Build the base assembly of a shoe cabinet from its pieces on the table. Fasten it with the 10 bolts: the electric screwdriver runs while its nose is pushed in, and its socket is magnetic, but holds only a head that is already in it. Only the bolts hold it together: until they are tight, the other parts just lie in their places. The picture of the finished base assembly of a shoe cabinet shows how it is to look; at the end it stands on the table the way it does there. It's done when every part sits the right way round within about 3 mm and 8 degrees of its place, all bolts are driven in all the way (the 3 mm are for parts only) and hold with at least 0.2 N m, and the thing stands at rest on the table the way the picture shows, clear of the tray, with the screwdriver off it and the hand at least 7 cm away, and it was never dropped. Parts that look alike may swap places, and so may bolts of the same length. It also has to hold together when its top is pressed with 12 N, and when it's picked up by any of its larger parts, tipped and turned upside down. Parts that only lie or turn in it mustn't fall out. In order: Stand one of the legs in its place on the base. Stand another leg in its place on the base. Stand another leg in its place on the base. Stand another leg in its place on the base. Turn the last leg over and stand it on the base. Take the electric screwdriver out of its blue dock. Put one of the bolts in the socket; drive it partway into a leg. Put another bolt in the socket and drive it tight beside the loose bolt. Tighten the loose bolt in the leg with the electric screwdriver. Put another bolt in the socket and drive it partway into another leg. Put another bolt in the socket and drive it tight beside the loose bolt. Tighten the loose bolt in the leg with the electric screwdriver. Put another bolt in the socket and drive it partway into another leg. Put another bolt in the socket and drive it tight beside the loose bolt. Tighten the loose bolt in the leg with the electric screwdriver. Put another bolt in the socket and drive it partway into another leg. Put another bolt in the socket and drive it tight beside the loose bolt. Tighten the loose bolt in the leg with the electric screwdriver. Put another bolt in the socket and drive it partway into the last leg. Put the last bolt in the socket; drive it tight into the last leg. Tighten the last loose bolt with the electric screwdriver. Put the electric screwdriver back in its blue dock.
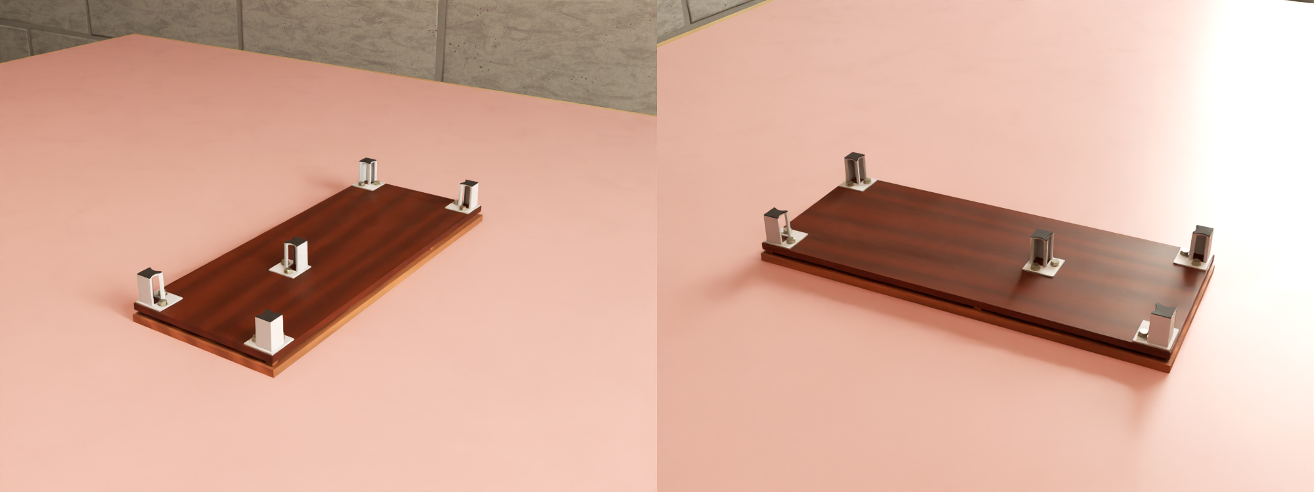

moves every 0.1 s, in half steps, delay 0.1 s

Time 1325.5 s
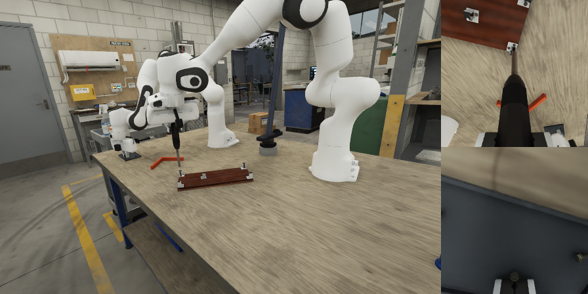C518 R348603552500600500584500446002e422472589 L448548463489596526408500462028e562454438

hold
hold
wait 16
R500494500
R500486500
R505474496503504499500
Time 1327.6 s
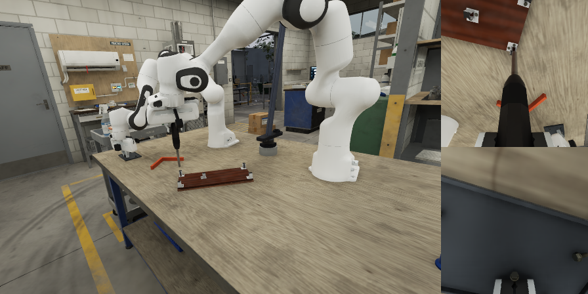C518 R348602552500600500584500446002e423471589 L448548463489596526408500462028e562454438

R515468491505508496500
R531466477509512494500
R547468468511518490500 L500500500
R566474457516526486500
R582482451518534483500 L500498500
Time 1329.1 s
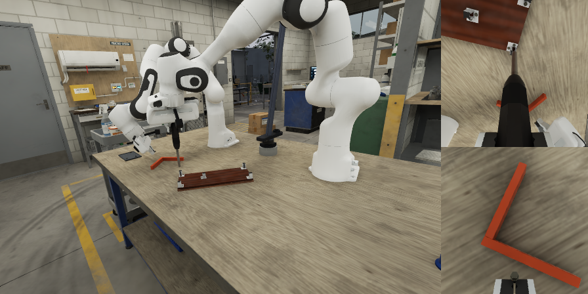C518 R407588515557582510516500401002e436460570 L447548463489596526408500462028e562454438

R598486437501538469500 L504496500
R597488434498538470500e496502502 L511490502
R595488435495540471500 L524480504500498500500
R595488435495540471500 L538468503498496499500
R592488436492538471500 L556456505498494499500
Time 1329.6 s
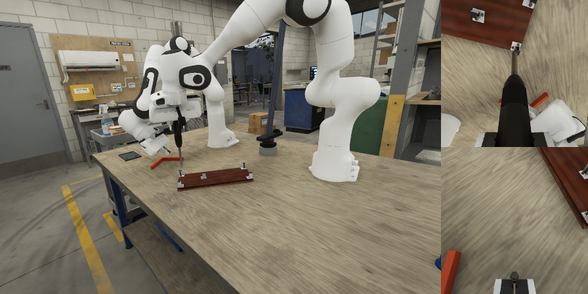C518 R432585498575565486481500402002e437460570 L452545464488596526408499460028e568450441

R592490438491538470500 L573444509498492499500
R589490441490540472500 L580440509498492499500
R590488439487540472500e483512508 L580440509497492498500
R588486438485538476500 L571454508498492496500
R588484438485538476500 L558470509
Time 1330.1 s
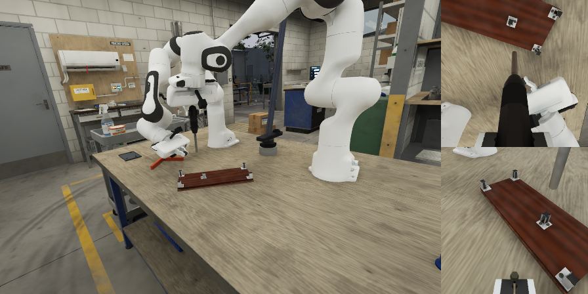C518 R456582482578543454449500414002e434462570 L471531466486596523412499453028e590441457

R582486439487534480500 L540490504499498497500
R575488444489528483500 L522500502498498499500
R563490450490520489500e472536489 L512508500
R549494461493512493500 L504508500
R533498471 L501506498
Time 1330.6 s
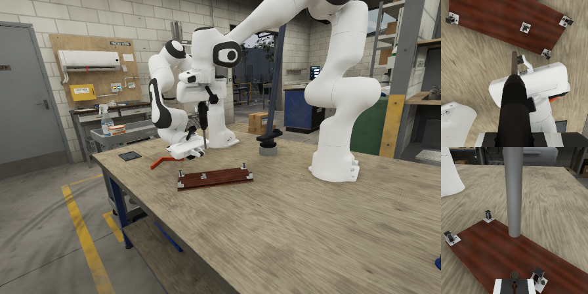C518 R473579470571528435432500426002e428468568 L477531467487597522412499452028e596440461

R521502483498502499500
R511504490
hold
hold
hold
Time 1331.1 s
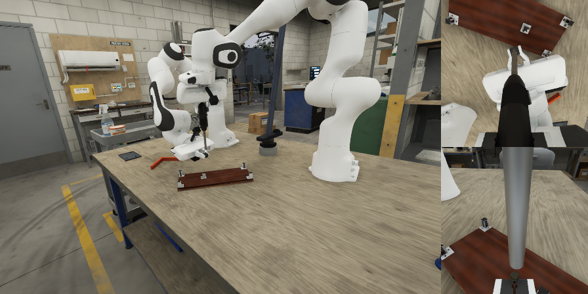C518 R477580466570527434431500427002e426472565 L477531466487597522412499452028e595440461

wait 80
L499502502
L500512504
L500518504
L501512503
L499502502
hold
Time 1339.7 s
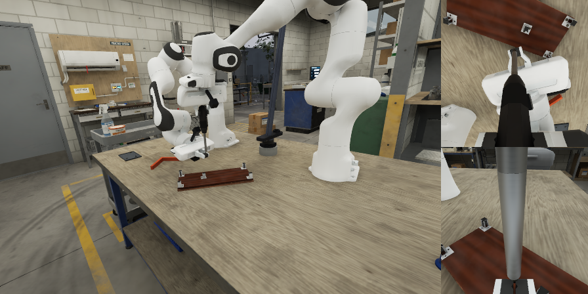C518 R477580466570527434431500427002e426472565 L477534467487597522412499452028e594440460

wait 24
L501500498
hold
hold
L501498498
hold
hold
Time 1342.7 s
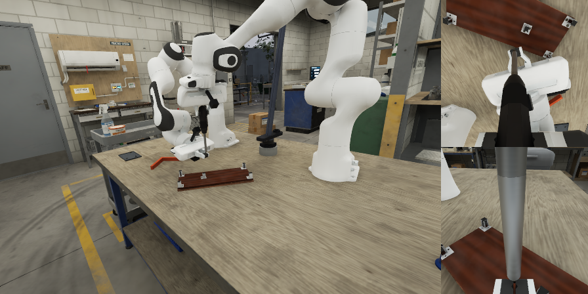C518 R477580466570527434431500427002e426472565 L477534467487597522412499452028e594440460

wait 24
L500500500
L500502500
L500504500
L500504500
hold
L500500500
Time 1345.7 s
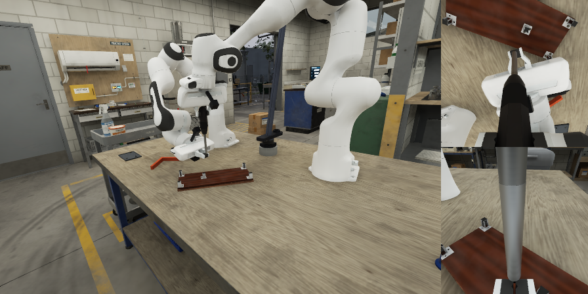C518 R477580466570527434431500427002e426472565 L477535467487597522412499452028e594441460

L500500500
hold
L500500500502500501500
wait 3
L499498502
hold
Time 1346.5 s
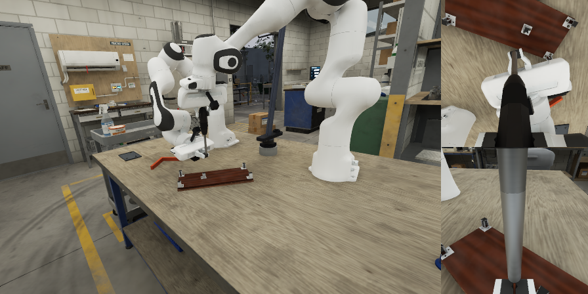C518 R477580466570527434431500427002e426472565 L478536467487597522412499452028e594441459

hold
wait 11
L500498500502492501500
L500500500502478501500
L500500500502464501500
L498500499502456501500
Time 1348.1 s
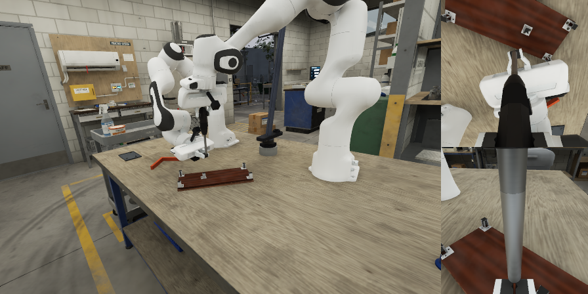C518 R477580467570527434431500427002e426472565 L477536467485597521416499446028e594440460

L497498501502450501500
L499498502502446501500
L501498503502444501500
L500498500502444501500
L500498500503444499500e507502522
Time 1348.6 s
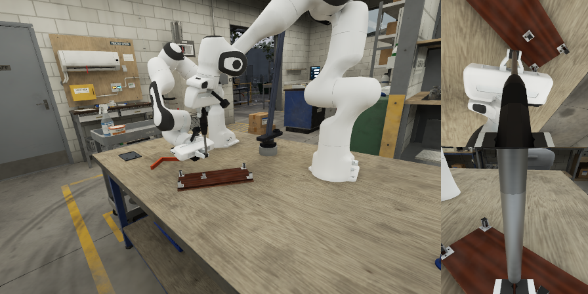C518 R477580467570527434431500427001e426472565 L477536467476596511455499411028e598440464

L500498500503444499500
L500498500502444501500
L499498502502446501500
L499500502502464501500
L501500503503494499500
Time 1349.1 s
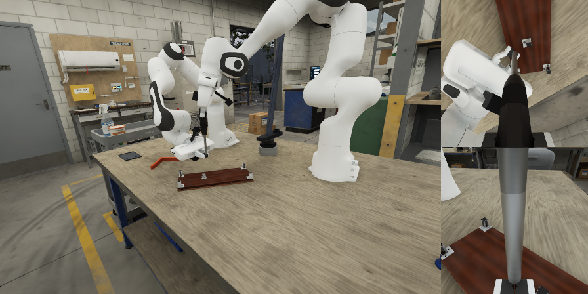C518 R477580467570527434431500427001e426472565 L477536467473596498504499400028e599441470

L502500501503524499500
L501498503503544499500
L499498502503554499500
L501498503500558500500
L502500501502558501500
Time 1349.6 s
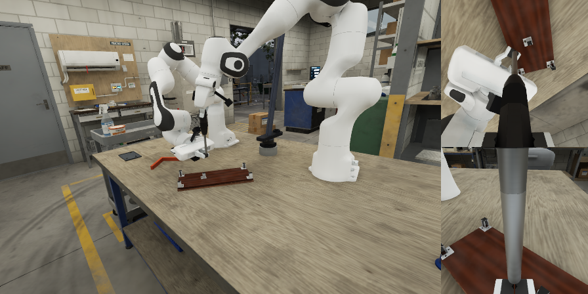C518 R477580467570527434431500427002e426472565 L477536467474596507473499404028e598441466

L500500500503558499500
L500500500501558498500
L500498500501558498500
L500500500501556498500
L500500500501552498500
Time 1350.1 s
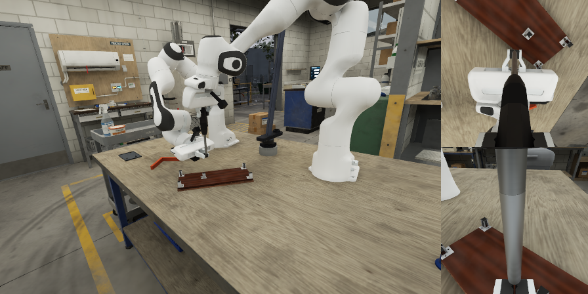C518 R477580466570527434431500427002e426472565 L477536467481596519427499432028e595440461

L500500500500536500500
hold
L500498500501502498500
hold
hold
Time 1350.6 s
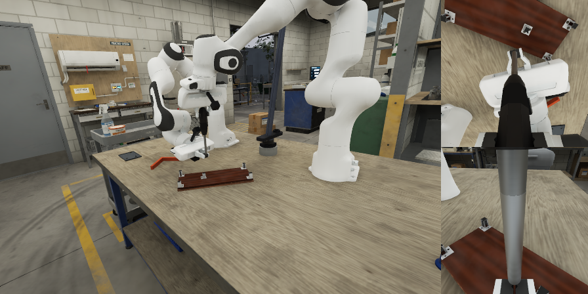C518 R477580466570527434431500427002e426472565 L477536467486596522414499449028e594440459

hold
L500500500500500500500
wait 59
L502498501
R500500500500500500514 L502498501502500501500
R500500500500500500512
hold
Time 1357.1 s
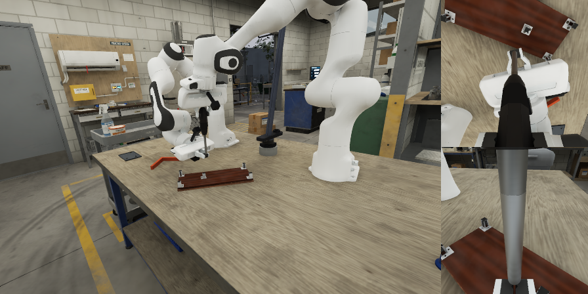C518 R477580466570527434431500427014e426472565 L478536467486596523414499449028e594440459

L498496499
R499500502
R497502505 L501490498
R495504508503500502500 L508486498
R503506507506498506500 L522486495498498499500
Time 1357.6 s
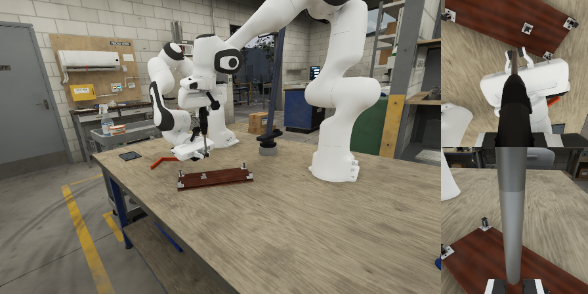C518 R477580467570527434431500427014e426472565 L478535467486596523414499449028e594440460

R509508504507496507500 L538492489498496499500
L558500480500492500500e555502543
L577510476500490500500
R500500500501500503500 L591524473498488499500
L599534472498488499500
